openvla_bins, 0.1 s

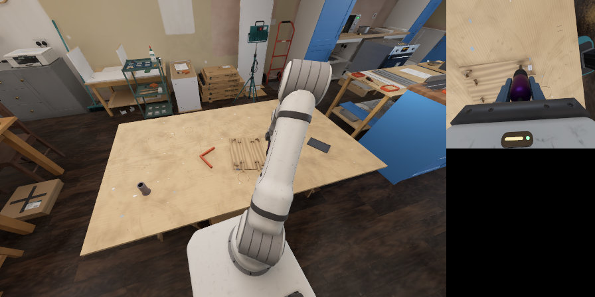R 280 -2 882, 3 66 75, -1 75 -67, 35. Base. Head -19 48. Camera 824, 0 -67 -74

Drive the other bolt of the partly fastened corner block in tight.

128 128 128 128 128 128 1 128 128 128 128 128
